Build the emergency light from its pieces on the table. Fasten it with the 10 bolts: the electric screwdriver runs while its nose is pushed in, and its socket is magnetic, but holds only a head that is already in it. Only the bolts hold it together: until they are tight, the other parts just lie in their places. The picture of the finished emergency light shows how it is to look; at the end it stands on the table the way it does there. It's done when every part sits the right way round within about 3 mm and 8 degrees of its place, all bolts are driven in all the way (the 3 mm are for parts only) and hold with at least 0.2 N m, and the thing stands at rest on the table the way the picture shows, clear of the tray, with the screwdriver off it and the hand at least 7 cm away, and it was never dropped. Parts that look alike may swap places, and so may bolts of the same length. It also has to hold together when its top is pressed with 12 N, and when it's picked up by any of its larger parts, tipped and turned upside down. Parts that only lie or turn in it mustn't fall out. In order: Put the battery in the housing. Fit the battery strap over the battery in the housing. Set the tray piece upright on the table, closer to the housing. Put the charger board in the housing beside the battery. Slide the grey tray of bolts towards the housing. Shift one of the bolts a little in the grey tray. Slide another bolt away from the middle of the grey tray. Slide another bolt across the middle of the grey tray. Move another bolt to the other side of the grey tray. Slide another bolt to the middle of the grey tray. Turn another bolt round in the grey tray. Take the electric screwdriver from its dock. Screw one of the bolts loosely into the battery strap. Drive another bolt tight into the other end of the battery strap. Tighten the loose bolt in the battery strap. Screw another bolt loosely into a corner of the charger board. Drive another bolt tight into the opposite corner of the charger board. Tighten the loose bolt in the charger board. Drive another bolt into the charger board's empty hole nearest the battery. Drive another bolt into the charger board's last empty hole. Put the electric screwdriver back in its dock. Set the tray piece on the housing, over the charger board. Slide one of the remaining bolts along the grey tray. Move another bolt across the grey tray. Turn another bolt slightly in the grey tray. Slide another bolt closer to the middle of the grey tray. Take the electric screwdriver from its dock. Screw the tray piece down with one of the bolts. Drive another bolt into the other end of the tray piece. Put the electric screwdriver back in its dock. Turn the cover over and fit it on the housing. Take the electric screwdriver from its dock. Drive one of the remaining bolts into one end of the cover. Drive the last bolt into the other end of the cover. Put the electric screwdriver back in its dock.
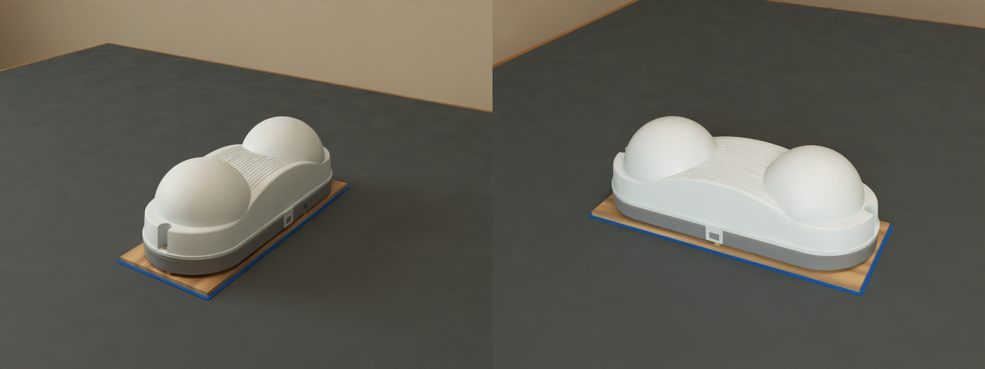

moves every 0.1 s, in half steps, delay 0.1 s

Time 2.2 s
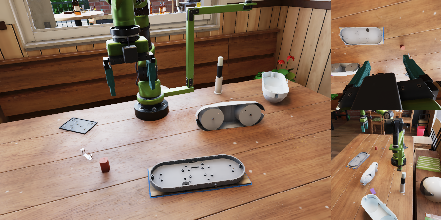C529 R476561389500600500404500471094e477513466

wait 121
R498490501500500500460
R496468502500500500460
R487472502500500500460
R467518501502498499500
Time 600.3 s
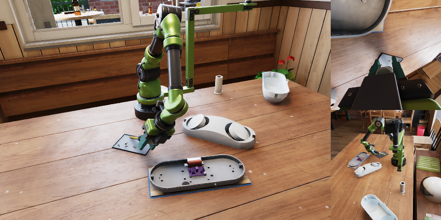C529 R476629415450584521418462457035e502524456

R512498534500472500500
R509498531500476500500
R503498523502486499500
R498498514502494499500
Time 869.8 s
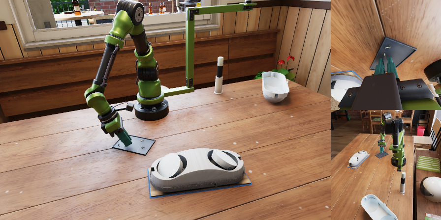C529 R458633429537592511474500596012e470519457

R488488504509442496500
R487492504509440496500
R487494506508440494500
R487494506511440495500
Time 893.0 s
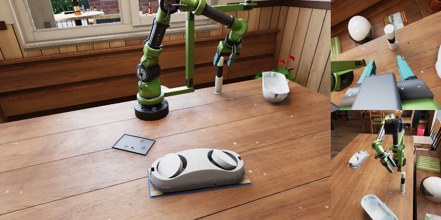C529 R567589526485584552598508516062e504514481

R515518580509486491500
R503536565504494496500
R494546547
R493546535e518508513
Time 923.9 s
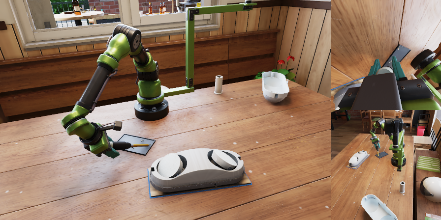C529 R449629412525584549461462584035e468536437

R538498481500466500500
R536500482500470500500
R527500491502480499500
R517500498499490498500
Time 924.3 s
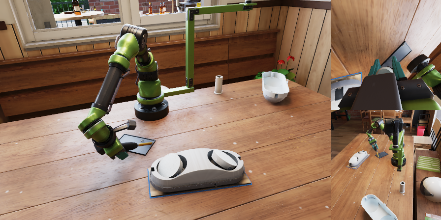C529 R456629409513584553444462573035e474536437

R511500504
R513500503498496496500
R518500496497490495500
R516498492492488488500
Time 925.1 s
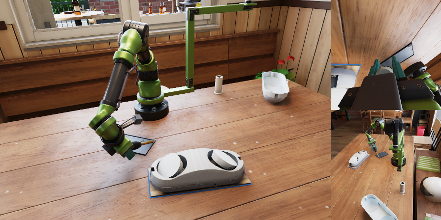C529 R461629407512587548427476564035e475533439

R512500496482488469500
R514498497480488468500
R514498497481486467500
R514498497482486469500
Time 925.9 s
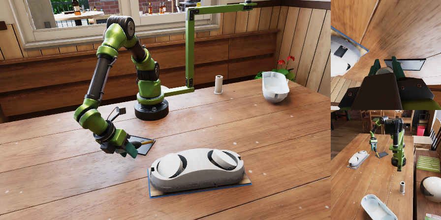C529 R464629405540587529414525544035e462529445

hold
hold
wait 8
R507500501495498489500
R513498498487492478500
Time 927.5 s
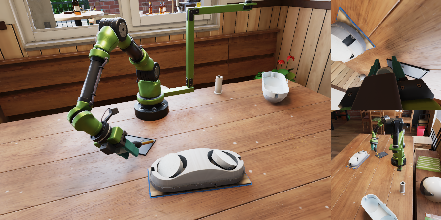C529 R466628404555580523417549528035e456530446

R513494500481488467500
R513494498482488469500
R511494499487492478500
R507496501494500487500
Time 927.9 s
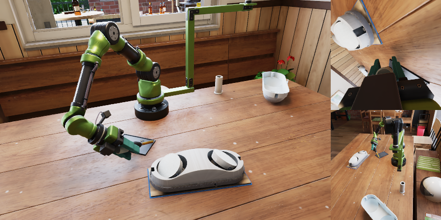C529 R468627404568570520427568510035e449533446

hold
hold
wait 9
R505500497504506500500
R504500496506508504500
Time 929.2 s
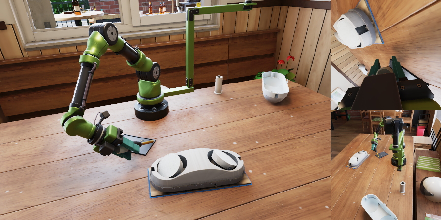C529 R468627404570569519429570508035e447534447

R500502496511514513500
R496502496518522522500
R494502496521524530500
R495504498521524530500
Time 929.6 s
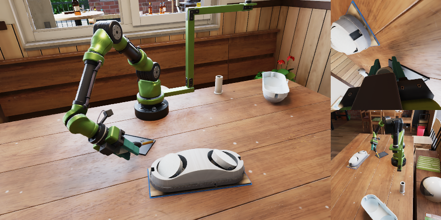C529 R467628404560577522420557521035e451532446

R496504500521524530500
R496502500521524530500
R494502501521524530500
R495502503520524530500
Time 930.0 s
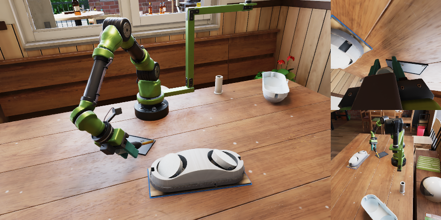C529 R465629404544585528414532540035e460530445

R495502503520524532500
R495502503520524532500
R493502504520522530500
R493500504520522530500
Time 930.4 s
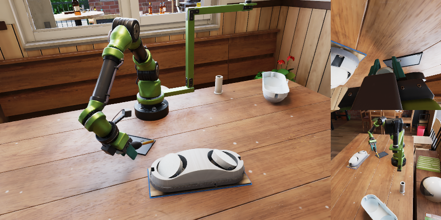C529 R463629406528588538417503555035e467531442

R494500505520522532500
R496498506518520531500
R497500508509512518500
R502502504497502504500
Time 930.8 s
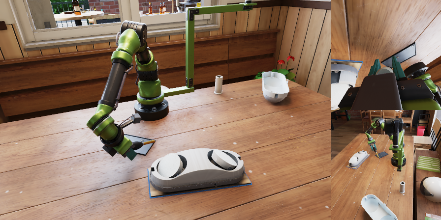C529 R462629407516587548426478564035e474533439

R503502501491492491500
R504502498485488483500
R503502496482486478500
R504502494481484476500
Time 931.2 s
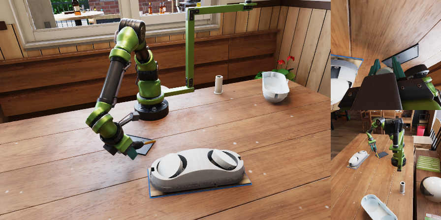C529 R463629407522588543423489563035e472532441

R505500493479482475500
R506500495478482473500
R506500495478484473500
R506498495479484475500
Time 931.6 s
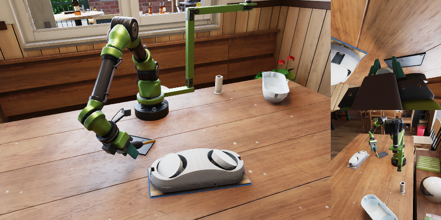C529 R465629406536587533416515552035e466530443

R504498496486490485500
R501500497493496495500
hold
hold
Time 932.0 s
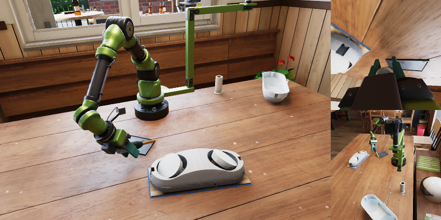C529 R466629405543585529415528545035e462530445

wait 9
R499496498
R496492497
R485490496
R470492493
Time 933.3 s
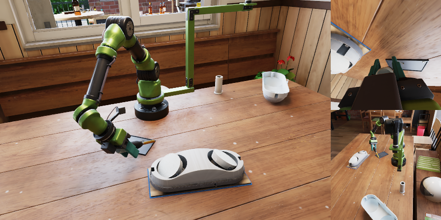C529 R465628405542586528415527545035e462529445

R464494491
R466494490
R479496493
hold
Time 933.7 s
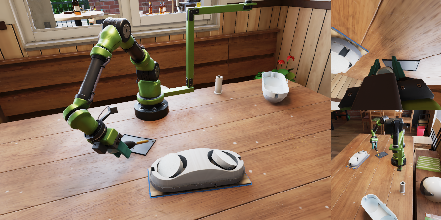C529 R458627403542586528415527545035e459531444

hold
R500498500
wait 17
R491492504504508500500
R479482511510522502500
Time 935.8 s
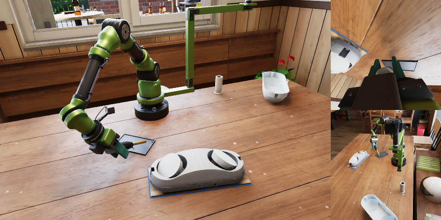C529 R457627403542586528415527545035e459531444

R467480519513532503500
R462488528516538501500
R461496533518542500500
R461498535518542500500
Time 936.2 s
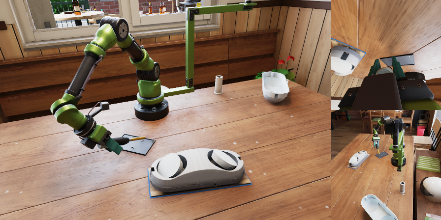C529 R452624406546585526424522561035e456530446

R464496536521542501500
R468496538522542500500
R470496539521540498500
R473496540521540498500
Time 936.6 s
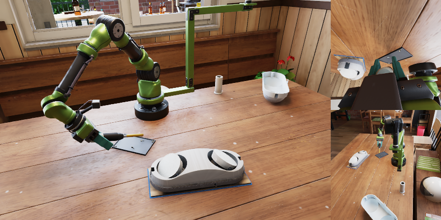C529 R443623415555581521452509587035e453529448

R472498543524540499500
R476498546523538497500
R478500546523538497500
R480500546525538496500
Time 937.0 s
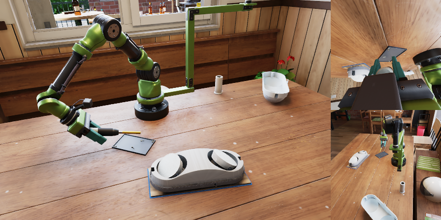C529 R437623424561577517481494598035e450529450

R482500545527536496500
R485498546527536496500
R488498544527536496500
R491500545527536496500
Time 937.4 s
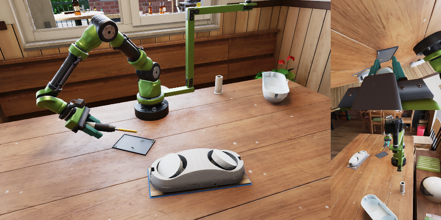C529 R433623434568572513509474596035e447530452

R495500543528536493500
R497498539530536492500
R499498538530534494500
R503498537530532494500
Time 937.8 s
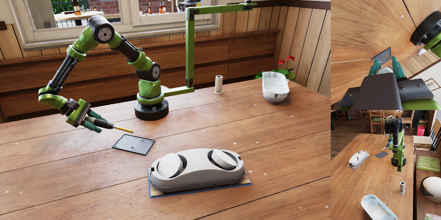C529 R431623444574567508533454582035e444531452

R505496533530532492500
R508496530531532491500
R512496528531532491500
R514496524531530491500
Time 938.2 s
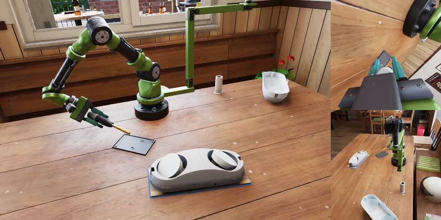C529 R432622451579562504548434558035e442532452

R515496522531530491500
R518494518533530490500
R518492513534528488500
R520492508534528488500
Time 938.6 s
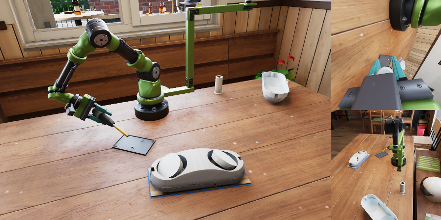C529 R436621456583556499554420527035e442534450

R521496503532526488500
R525500496530524489500
R522508491522518491500
R516516488
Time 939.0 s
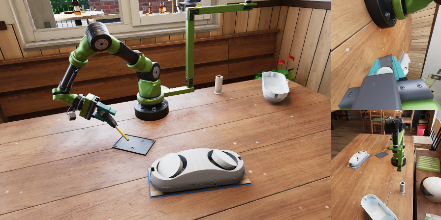C529 R440621457587550496550413499035e443536447

R510514488
R504506496
hold
R500500500500500500500
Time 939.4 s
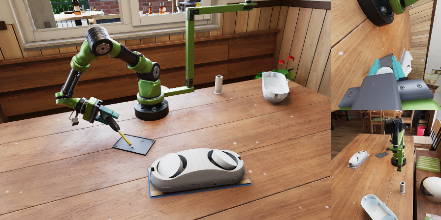C529 R443623455588547494547412489035e443539444

hold
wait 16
R498502496
R496508493
R501506493
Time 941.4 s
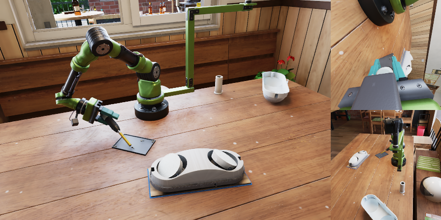C529 R443624454588548494547412489035e443539444

R504502494
R505500493
R507500492
R509498491
